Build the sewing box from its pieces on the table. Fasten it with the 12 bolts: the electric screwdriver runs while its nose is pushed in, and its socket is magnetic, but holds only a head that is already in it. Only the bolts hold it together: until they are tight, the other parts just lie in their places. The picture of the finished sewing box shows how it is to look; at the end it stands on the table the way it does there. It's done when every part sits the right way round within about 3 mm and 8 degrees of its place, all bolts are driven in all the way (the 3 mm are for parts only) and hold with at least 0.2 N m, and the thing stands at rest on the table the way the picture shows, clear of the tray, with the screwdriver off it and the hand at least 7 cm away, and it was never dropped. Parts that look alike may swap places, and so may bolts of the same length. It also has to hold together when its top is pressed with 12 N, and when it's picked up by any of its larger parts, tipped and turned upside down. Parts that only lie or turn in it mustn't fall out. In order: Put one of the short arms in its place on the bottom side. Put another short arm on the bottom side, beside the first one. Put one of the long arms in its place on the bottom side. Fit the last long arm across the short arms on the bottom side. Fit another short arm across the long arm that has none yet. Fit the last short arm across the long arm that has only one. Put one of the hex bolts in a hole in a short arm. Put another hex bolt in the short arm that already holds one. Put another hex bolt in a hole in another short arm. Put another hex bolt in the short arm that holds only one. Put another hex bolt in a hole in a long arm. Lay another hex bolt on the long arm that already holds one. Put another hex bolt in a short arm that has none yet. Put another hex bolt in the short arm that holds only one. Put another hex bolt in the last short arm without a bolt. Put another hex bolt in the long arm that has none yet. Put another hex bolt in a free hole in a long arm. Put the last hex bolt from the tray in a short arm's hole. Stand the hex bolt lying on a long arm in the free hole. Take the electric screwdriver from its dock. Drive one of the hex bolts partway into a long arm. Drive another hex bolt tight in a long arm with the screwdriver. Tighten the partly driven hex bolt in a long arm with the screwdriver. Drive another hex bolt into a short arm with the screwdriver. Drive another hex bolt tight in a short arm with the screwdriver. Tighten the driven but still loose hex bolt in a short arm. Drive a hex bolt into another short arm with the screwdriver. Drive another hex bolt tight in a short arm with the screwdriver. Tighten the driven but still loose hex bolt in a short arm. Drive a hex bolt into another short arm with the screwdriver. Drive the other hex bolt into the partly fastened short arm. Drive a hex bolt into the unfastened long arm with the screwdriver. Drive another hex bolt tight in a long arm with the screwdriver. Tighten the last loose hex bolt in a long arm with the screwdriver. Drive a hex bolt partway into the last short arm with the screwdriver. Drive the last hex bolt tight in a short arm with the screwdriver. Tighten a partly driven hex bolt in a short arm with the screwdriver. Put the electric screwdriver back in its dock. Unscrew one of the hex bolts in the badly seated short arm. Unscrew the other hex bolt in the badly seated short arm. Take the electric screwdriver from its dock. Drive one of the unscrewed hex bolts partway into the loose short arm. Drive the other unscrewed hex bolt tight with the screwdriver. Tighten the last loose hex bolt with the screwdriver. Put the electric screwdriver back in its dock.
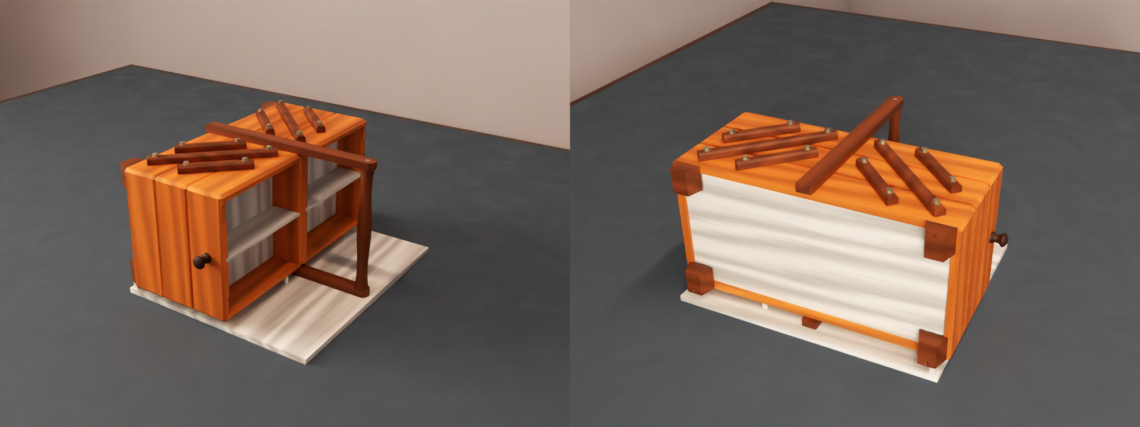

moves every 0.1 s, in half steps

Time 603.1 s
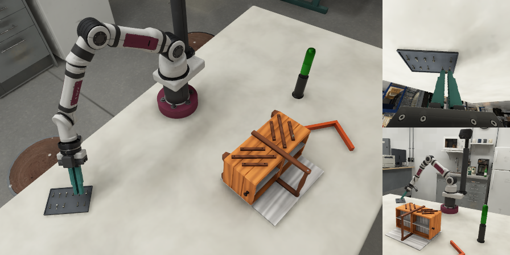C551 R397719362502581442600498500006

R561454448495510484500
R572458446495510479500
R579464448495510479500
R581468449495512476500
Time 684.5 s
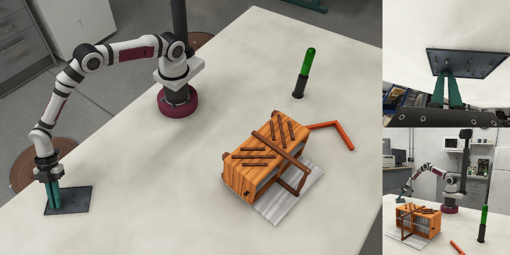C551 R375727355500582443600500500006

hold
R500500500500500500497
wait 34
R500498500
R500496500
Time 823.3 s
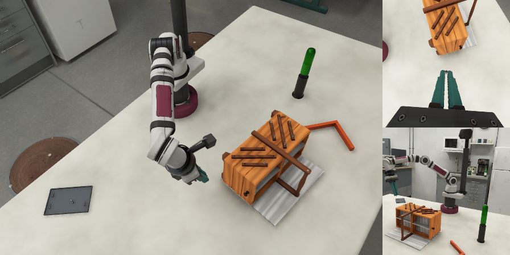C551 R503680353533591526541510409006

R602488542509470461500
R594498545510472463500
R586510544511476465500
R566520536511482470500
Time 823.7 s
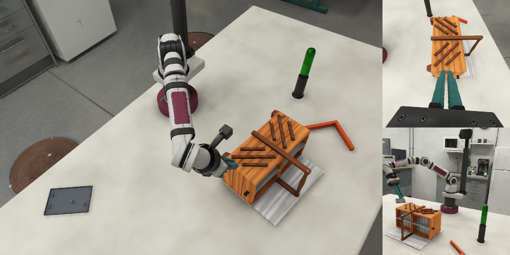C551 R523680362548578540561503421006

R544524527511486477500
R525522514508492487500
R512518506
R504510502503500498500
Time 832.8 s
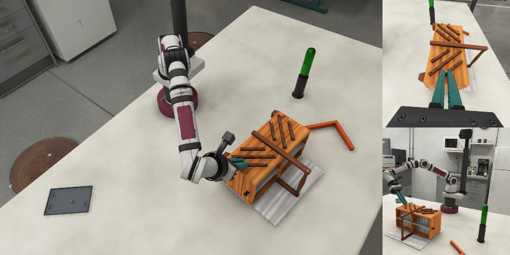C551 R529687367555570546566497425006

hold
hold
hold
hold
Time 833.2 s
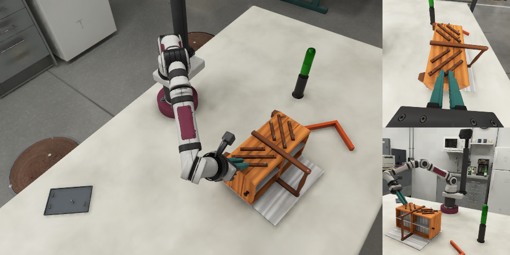C551 R529688367555570546566497425010

hold
hold
hold
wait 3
R500498500
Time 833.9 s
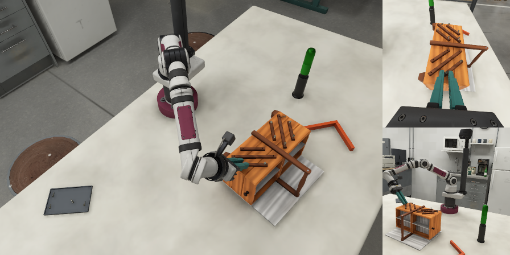C551 R529688367555570546566497425010

R500494500
R500490500
R499486498
R494478495498502501500
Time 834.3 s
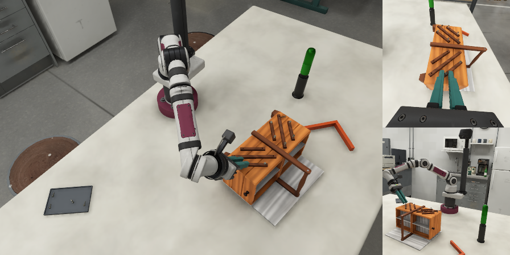C551 R529685366555570546566497425010

R483470487498508504500
R468470479498516511500
R448474466499526516500
R430482454500534520500
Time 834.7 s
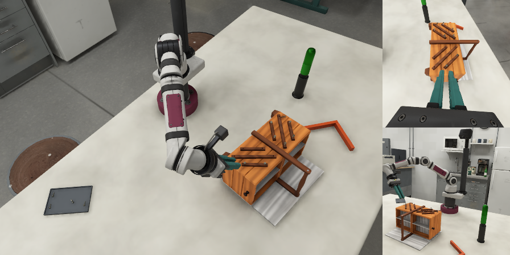C551 R521679360555575536554501416010

R415494448502540523500
R406504449506544525500
R403510454508546524500
R402516460508548524500
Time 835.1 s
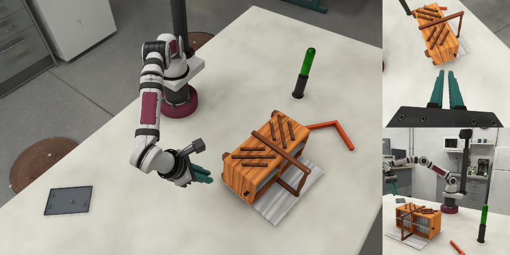C551 R501680350550583523523512404010

R401522465508548524500
R400526471509548523500
R398528475510548520500
R396528482510548520500
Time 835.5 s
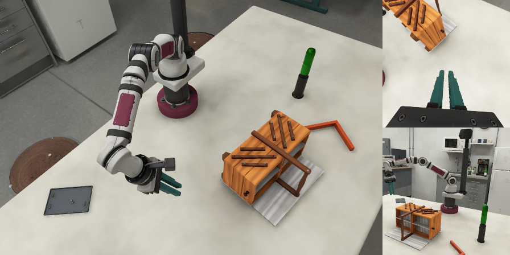C551 R479685344543589512486520403010

R395530487510546520500
R394532490510546517500
R397534493510548517500
R397534501510548517500
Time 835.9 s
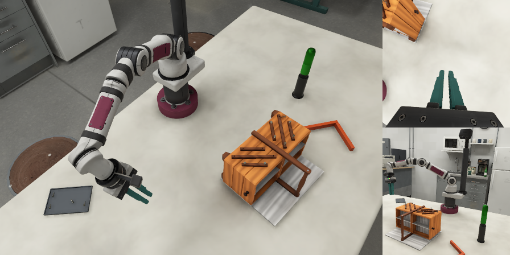C551 R460691342536593506455523414010

R396532506509546516500
R395534509509546516500
R397536511509548516500
R399538514511546515500
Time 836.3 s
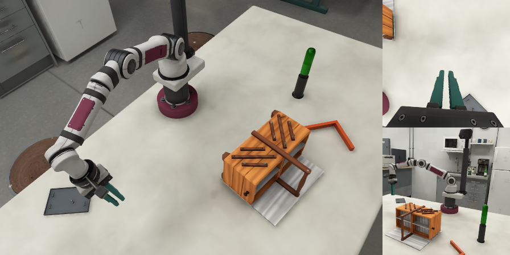C551 R435699344527596501423522439010

R398540519509546513500
R399544524509546513500
R401546527509544513500
R407550528508542511500
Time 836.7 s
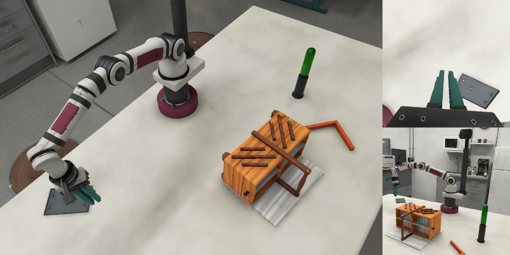C551 R413708349519598500407518469010

R416558531508540511500
R431562530507534510500
R449558525506526508500
R464548519504518505500
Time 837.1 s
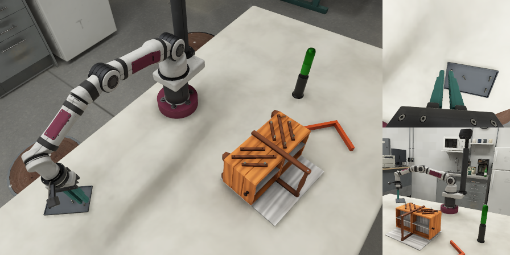C551 R400720355514599501401514492010

R478532511502510503500
R490518503
hold
R500502500
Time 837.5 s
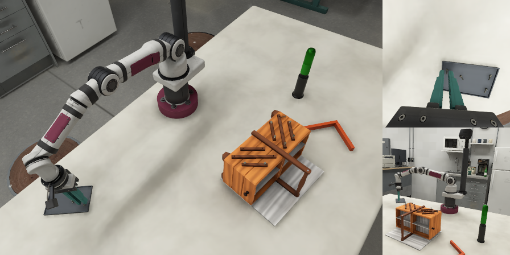C551 R398723356513599502401513495010

hold
hold
hold
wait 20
R500506497
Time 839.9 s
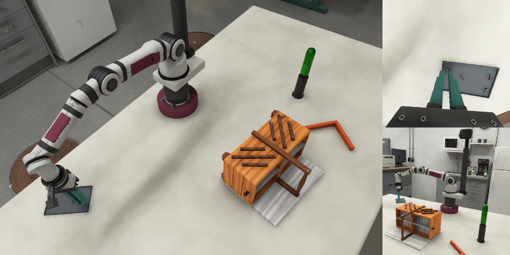C551 R398724356513599502401513495010

R499512496
R499516496
R500518497
R500514497
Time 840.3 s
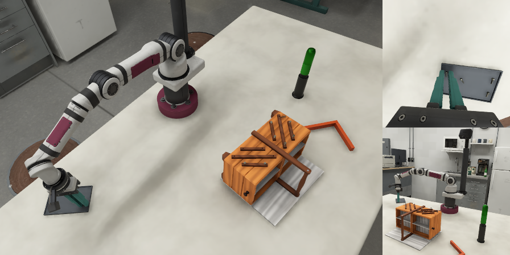C551 R398727355513599502401513495010

R499510498
hold
hold
R500500500500500500496
hold
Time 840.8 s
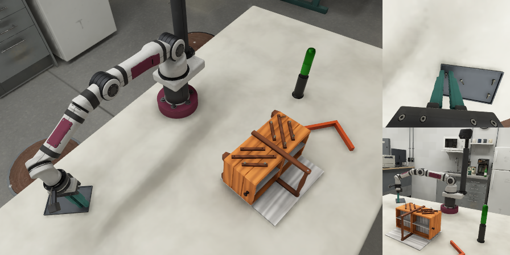C551 R398728355513599502401513495010

hold
hold
R500502500500500500497
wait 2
R500502500500500500504
hold
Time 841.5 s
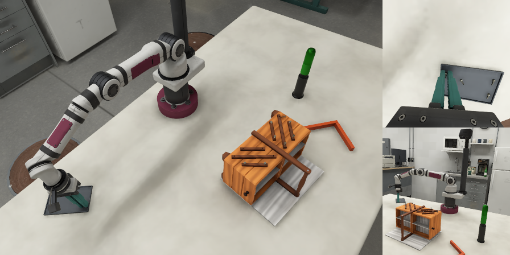C551 R398728355513599502401513495006

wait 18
R500500500
R500498500
R499494498
R498486501500496500500
R498480504500492503500
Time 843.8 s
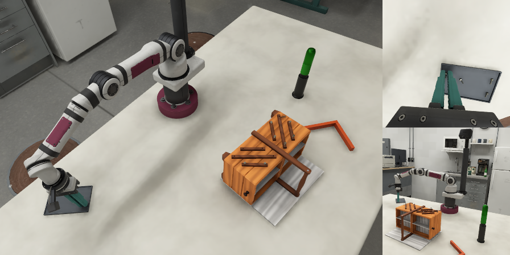C551 R398726355513599502401513493006

R497474507498484504500
R497470510496472505500
R493472515497462507500
R492478520497456507500
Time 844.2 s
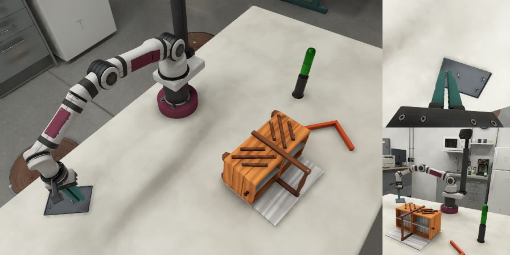C551 R397720358508600501405508471006

R495486524496454508500
R498494524497452510500
R496502522499452508500
R496508522500454507500
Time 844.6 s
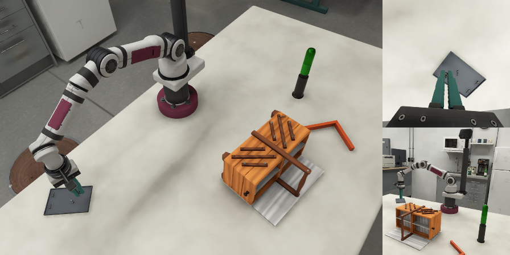C551 R396719363501600501421501439006

R497514520501460504500
R499518516500468503500
R500518510500480503500
R499516506501490502500
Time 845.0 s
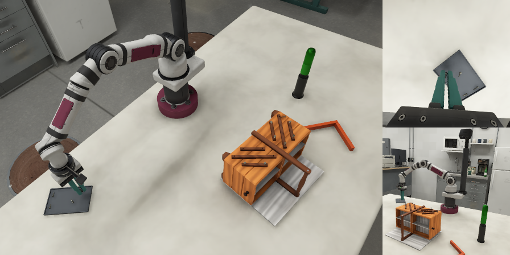C551 R396723366499600501435500424006

hold
R498504501500498500500
hold
hold
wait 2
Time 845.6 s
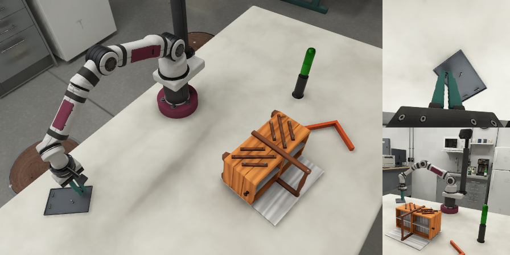C551 R396724366499600501436500423006

R500504500
R499510498
R499514498
R500514500
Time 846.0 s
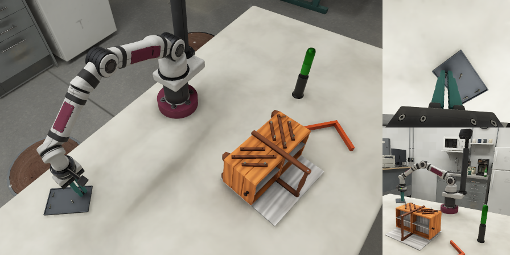C551 R396726366499600501436500423006

R500512500
R499508498
R499504498500500500515
R500500500500500500504
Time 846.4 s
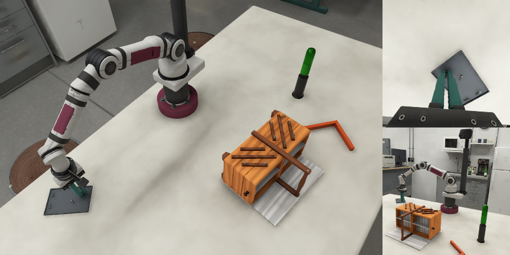C551 R395728365499600501436500423013

hold
hold
hold
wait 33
R500498500
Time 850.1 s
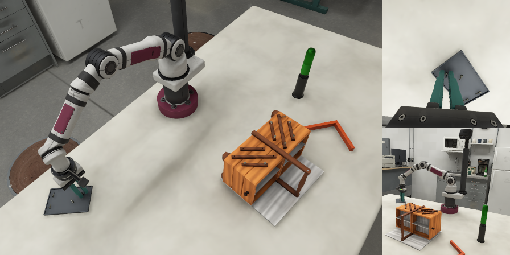C551 R395727365499600501436500423010

R501494502501500502500
R501490502507498507500
R501486502515496511500
R502484503524496520500
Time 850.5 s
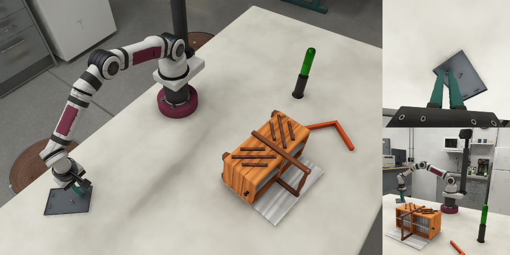C551 R396725366493599509437502422010

R501484504531498529500
R498484504533500535500
R497486502532500541500
R497490500525502538500
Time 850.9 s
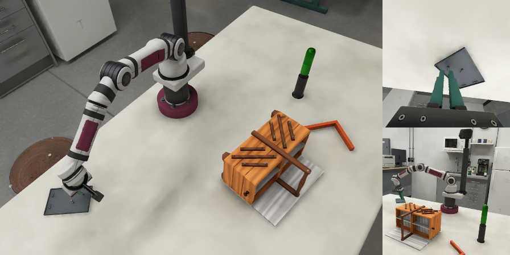C551 R396722366467590530437503422010

R498494497518502532500
R498500497510500520500
R499504498505500511500
R498502501
